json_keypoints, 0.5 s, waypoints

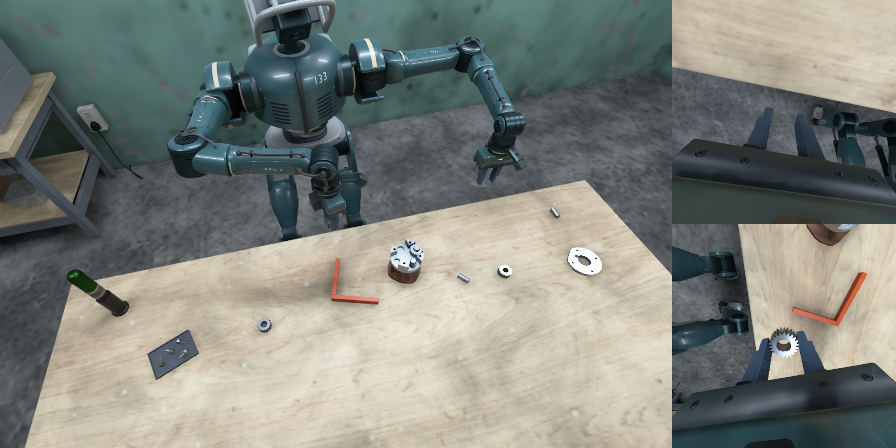R 443 10 182, 0 0 -100, 98 22 0, 36. L 335 533 91, 0 0 -100, -2 -100 0, 32. Base. Camera 998 -54 907, -59 8 -80, 21 98 -5
{"right": {"points": [443.0, 9.2, 302.3, 415.6, 3.7, 182.3, 469.8, 15.8, 182.2]}, "left": {"points": [335.3, 533.5, 211.1, 334.9, 507.3, 91.2, 336.0, 559.1, 91.1]}, "base": [0.0, 0.0, 0.000]}

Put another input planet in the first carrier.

{"right": {"points": [443.0, 10.4, 302.2, 432.9, 8.6, 182.2, 452.4, 12.9, 182.2]}, "left": {"points": [335.6, 534.0, 210.6, 335.2, 507.7, 90.7, 336.3, 559.5, 90.5]}, "base": [31.4, 49.7, 0.000]}
